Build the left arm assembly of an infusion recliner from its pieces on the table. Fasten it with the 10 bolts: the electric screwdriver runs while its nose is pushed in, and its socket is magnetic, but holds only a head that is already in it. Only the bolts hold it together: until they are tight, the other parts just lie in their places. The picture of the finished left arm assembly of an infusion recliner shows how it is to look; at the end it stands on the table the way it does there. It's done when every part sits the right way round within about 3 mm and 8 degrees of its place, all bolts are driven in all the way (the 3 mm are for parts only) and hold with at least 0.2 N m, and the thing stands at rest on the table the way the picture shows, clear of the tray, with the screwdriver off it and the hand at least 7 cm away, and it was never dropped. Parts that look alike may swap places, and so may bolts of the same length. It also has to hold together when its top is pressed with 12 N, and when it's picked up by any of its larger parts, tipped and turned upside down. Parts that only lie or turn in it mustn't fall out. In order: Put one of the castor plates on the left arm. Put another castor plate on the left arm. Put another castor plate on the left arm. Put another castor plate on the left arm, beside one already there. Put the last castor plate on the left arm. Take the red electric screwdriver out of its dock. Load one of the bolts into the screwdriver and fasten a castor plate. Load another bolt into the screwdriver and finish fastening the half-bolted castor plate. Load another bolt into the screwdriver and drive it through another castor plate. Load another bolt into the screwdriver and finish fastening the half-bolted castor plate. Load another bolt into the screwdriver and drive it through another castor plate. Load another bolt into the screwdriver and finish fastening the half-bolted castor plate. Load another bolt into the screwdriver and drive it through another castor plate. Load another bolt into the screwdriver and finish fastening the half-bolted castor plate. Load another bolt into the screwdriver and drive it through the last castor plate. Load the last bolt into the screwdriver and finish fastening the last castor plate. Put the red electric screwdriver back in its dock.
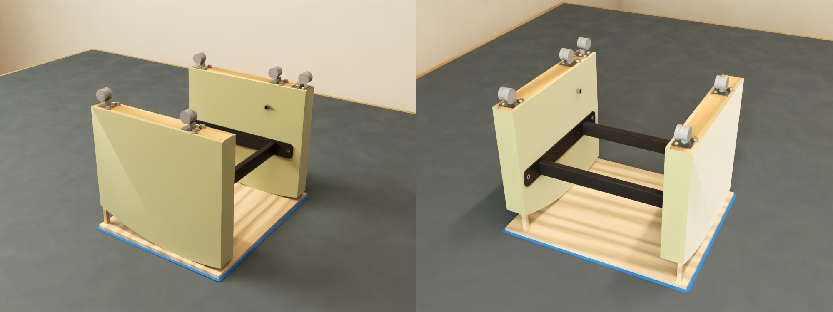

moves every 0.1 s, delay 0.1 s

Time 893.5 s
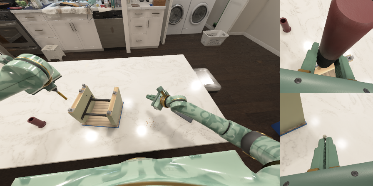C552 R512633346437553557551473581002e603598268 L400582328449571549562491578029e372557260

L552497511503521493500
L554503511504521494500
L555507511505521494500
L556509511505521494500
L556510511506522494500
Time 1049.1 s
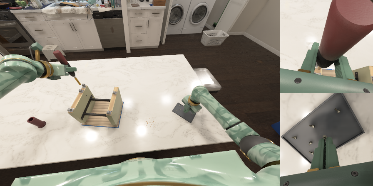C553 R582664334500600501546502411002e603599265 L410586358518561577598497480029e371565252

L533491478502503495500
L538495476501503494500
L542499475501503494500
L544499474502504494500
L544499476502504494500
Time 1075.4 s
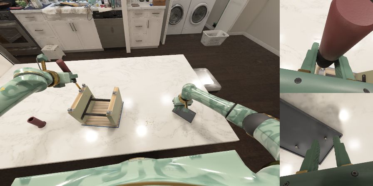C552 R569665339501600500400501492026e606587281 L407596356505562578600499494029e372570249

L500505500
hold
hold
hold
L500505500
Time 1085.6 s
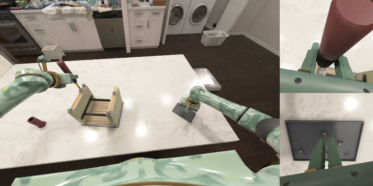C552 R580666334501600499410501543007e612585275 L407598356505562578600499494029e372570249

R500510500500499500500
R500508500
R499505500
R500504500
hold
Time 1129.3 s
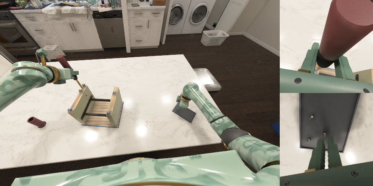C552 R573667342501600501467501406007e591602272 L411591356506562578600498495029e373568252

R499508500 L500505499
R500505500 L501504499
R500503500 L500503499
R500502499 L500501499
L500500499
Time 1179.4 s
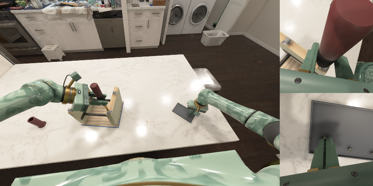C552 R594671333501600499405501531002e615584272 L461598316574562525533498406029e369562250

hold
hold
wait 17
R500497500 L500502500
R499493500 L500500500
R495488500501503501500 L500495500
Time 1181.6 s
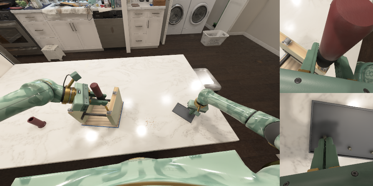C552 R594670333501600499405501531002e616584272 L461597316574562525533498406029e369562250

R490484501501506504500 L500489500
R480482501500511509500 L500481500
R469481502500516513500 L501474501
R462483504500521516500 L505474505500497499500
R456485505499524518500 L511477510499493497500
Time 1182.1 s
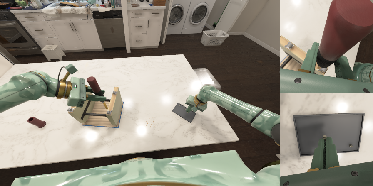C552 R583660334486599501414487550002e618581270 L461588317574562525534498406029e369559251

R453485506498525519500 L520484517498488495500
R452484506498524519500 L527490522497483494500
R452483507498524518500 L532494526497480492500e522520529
R454483507498524518500 L534497529497479491500
R454483507499523518500e491515493 L533503528498479490500
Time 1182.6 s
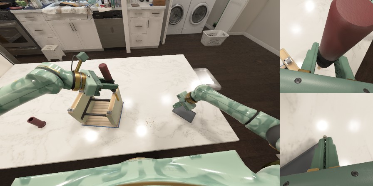C552 R556651337456589512455466583002e616584269 L475582329571556543558488420029e376563263

R454484507499523517500 L532508526498479489500
R455483507499524517500 L530514525498479488500
R455482508499525517500 L529519523499480488500
R456483508499525518500 L526522519499484489500
R457483508499525519500e468531482 L521522515499487491500
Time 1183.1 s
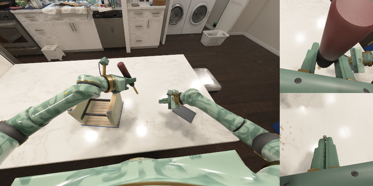C553 R531642342439571535510463592002e609593265 L492590343561544565579470447029e397584273

R462484507499522518500 L516520509500491494500
R468486506500519515500 L511517505501495497500
R477489503500514511500 L507512502
R486492501500508507500 L504507500
R493495500 L502503499
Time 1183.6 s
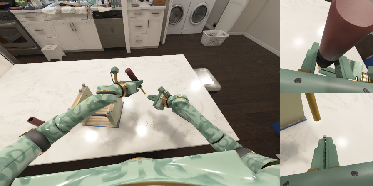C552 R514634345437554556550473582002e592608257 L499599347557540572582463456029e410596270

R497497500501501500500
R499497499 L500500499
R499498499500500500500 L499500499500500499500
hold
L500499500500500500500
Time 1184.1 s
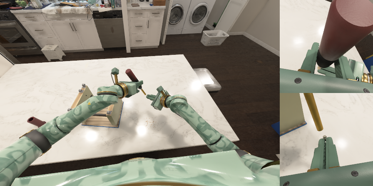C552 R512633346438553557552473581002e590609255 L499600347557540572582463456029e410596270

hold
hold
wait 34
Re511493508
Re522486517
Re524483520
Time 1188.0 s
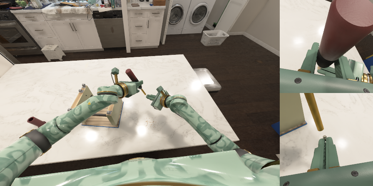C552 R512633346438553557552473581002e591608257 L499600347557540572582463456029e410596270

Re521482520
R500498499e515485516
R499497498
R497495498
R497494499
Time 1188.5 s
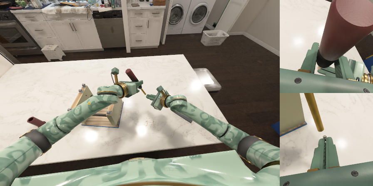C553 R512632345437553557552473581002e600601265 L499600347557540572582463456029e410596270

R497494499
R497494499
R497495499
R498496499
R499498499500501500500
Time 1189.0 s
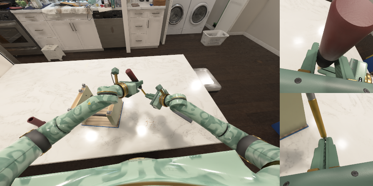C552 R510629345437553557551473581002e599601265 L499600347557540572582463456029e410596270

R499498499502503500500 L500499499
R499498499503505501500
R499497499503507501500
R500497500504508501500
R499498500505510501500
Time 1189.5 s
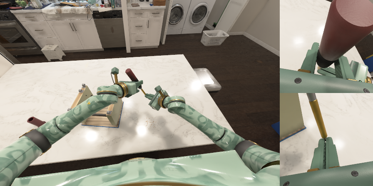C552 R510629345442552563557471577002e596605261 L499599347557540572582463456029e410596270

R499498500506511501500
R499498500507513501500
R499498500507514501500
R499498499507515501500
R499498499507515501500
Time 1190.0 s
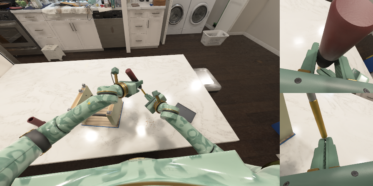C552 R510629345457543579573465558002e581613247 L499599347557540572582463456029e410596270

R500498500507515501500
R500499500507514500500
R500500500506512500500e465499480
R500500499504508500500
hold
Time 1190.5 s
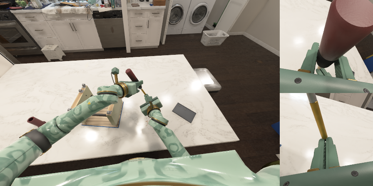C552 R510629345480532593586460532002e558616232 L499599347557540572582463456029e410596270

R500499500500501500500
R500499500
hold
hold
hold
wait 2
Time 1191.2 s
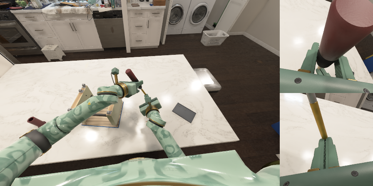C552 R510629345483531594587460529001e555616231 L499600347557540572582463456029e410596270

hold
hold
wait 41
R500500499500500500514
R500500499500500500511
hold
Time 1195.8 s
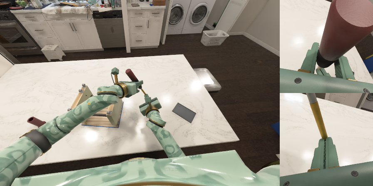C552 R510629345483531594587460529001e555616230 L499600347557540572582463456029e410596270

R500500500
hold
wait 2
R500499498 L499496499
R501500496 L497493499
R504501493500500499500 L494489498500501501500
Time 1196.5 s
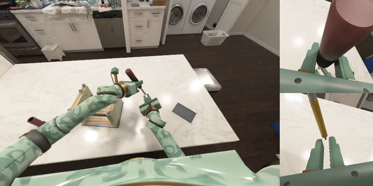C553 R510629345483531594587460529012e555616230 L499599347557540572582463456029e410596270

R509503490499498495504 L490487495499503504500
R516507489496495488500 L485486489498506508500
R523510491494492481506 L480487483498510512500
R529513496491488473500 L474489477498516516500
R534515500489484466504 L470491472498522519500
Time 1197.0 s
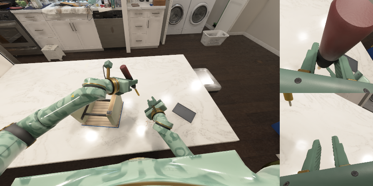C552 R519633340483541589572444540022e566616230 L491592341559550564580473447029e401588273

R537515503488481465500 L469492470500525517500
R538516504487478465500 L468493468501528514500
R538516503487475467500 L468491468502530510500
R538516502486473469500 L470491469504530505500
R538515502486472471500 L474495473504526501500
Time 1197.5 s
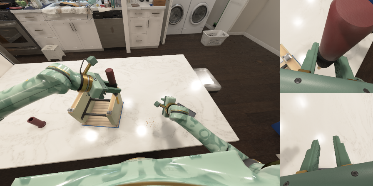C552 R539642341486570570504430571026e594608248 L474588325568565533548494413029e379565267

R539515502486470472500 L479499479504521499500
R539515502485468475500 L486503487503514498500
R539515502484467477500 L492507492501508499500
R538514501484466480500 L497507497500504500500
R538513500484464483500 L499506498
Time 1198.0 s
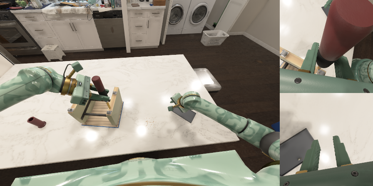C552 R559651341493591541433465565026e613590266 L465589316576563516521498402029e372561257

R539512500484463485500
R538512500484463487500
R535513500484464491500
R530514500486468494500 L500499500
R523515500489475496500
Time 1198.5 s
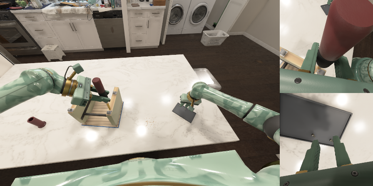C552 R580659342499600509401498510026e615581276 L465591316576563515521498402029e372561256

R515514499493484497500
R507510499497493498500
R502507500
hold
R500501499500500500500
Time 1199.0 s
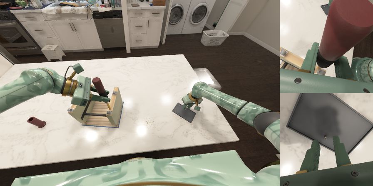C552 R586665341501600500401501490026e611582279 L465591316576563515521498402029e372561256

hold
R500499500
hold
hold
hold
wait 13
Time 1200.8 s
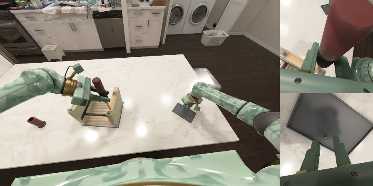C552 R586665341501600500401501490026e611582279 L465591316576563515521498402029e372561256

hold
hold
hold
hold
hold
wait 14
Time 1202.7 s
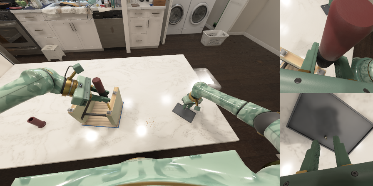C552 R586665341501600500401501490026e611582279 L465591316576563515521498402029e372561256

hold
L500500499
L501501499
L501504498
L500506498
L500505499
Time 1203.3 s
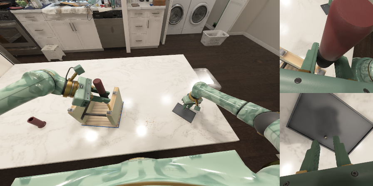C552 R586665341501600500401501490026e611582279 L466592315576563515520498402029e372562256

L500504499
L500503499
hold
L500500500
L500501500
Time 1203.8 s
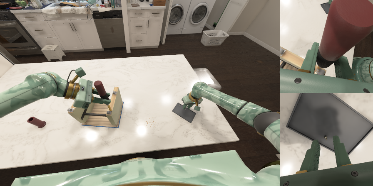C552 R586665341501600500401501490026e611582279 L466594315576563515521498402029e372563256

hold
L500501499
L500501499
hold
L500500499
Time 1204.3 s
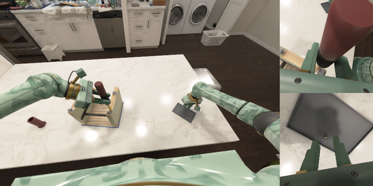C552 R586665341501600500401501490026e611582279 L466595315576563515521498402029e372563256

hold
hold
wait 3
L500499499500500499500
hold
hold
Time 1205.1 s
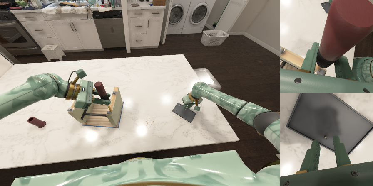C553 R586665341501600500401501490026e611582279 L466596315576563515520499402029e372564255

hold
hold
hold
L500500500
L500501500
L501503499
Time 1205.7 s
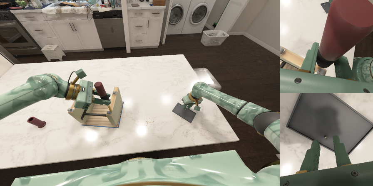C552 R586665342501600500401501490026e611582280 L466596315576563515521498402029e372564255

L501504499
hold
hold
hold
hold
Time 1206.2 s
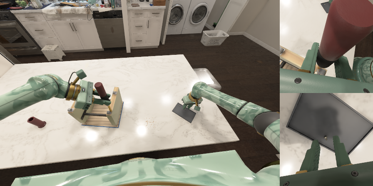C552 R586665342501600500401501490026e611582280 L466596315576563515521499402029e372564255

Le502506499
L501503500
L501504499
hold
hold
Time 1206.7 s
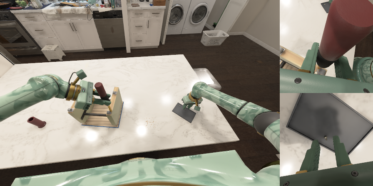C552 R586665342501600500401501490026e611582280 L466597315576563515521499402029e373565255

L501503500
hold
L501503499
L501504499
hold
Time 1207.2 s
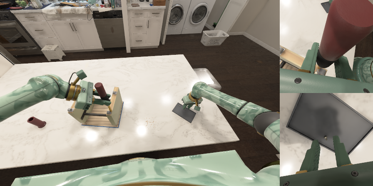C552 R586665342501600500401501490026e611582280 L466597315576563515521499402029e373565255

hold
hold
hold
hold
hold
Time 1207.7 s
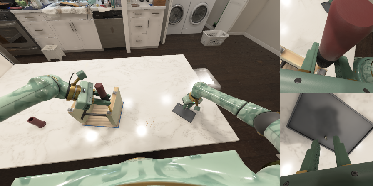C552 R586665342501600500401501490026e611582280 L466597315576563515521499402029e372565255

L501504500
hold
hold
L501503499
hold
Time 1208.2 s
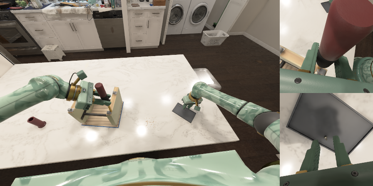C552 R586665342501600500401501490026e611582280 L466597316576563515521498402029e373565255

hold
L501504499
R500501500500499500484
R501504499500497500500
R501507499500496500500 L501503499
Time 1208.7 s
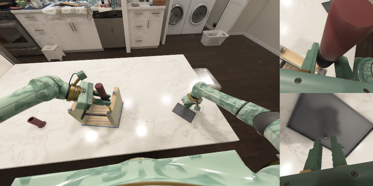C552 R586665342501600500401501489010e611582280 L465598316576563516521499402029e372565255

R500509499501496500500
R500510499
R501508500500499500500 L501504499
R500504500
hold
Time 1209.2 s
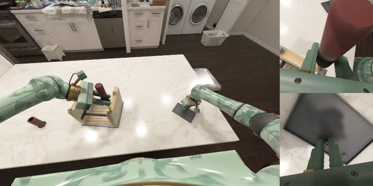C552 R586670341501600500401501484010e610584280 L465598316576563515521499402029e373566255

hold
R500500500500500500497
hold
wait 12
R500497500
R499494498
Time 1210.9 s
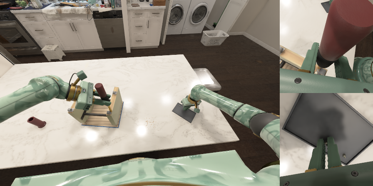C552 R586670341501600500401501484006e609584280 L465598316576563515521499402029e373566255

R497493494500502500500
R496495491500504500500
R496501492500504500500
R497507494500503500500
R498507497
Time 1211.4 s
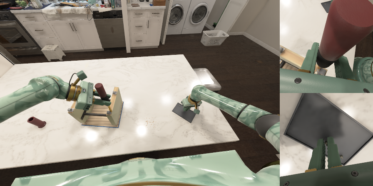C552 R584668338501600501401501488006e612583278 L465598316576563515521499402029e373566255

R499504499
hold
hold
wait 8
R500500500500500500504
hold
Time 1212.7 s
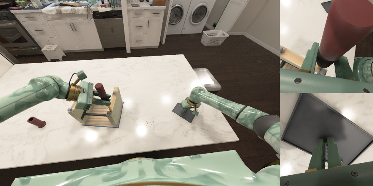C552 R584670337501600500401501489006e611584277 L465598316576563515521499402029e373566255

hold
R500498500
R500496500
R500494502
R500492504500500500511
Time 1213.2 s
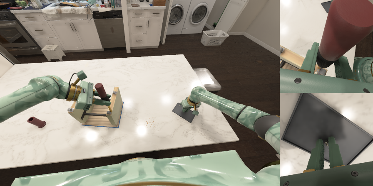C552 R584669337501600501401501489010e612584277 L465598316576563515521499402029e373566255

R499491506
R499492507
R499495506
R500497505
hold
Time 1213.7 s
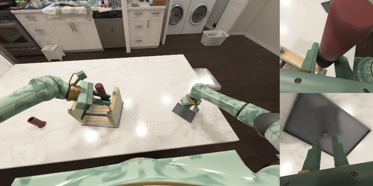C552 R583665340501600501401501489021e612583279 L465598316576563515521499402029e373566255

hold
hold
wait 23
R500501500500500500487
R500503500
R500506499499500500500
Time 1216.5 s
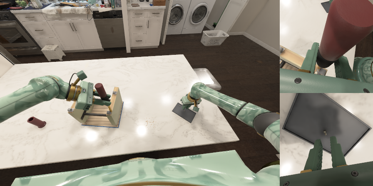C552 R583665341501600501401501489007e611583279 L465598316576563515521499402029e373566255

R499509499
R500510499
R500509499
R500506500
R500503500
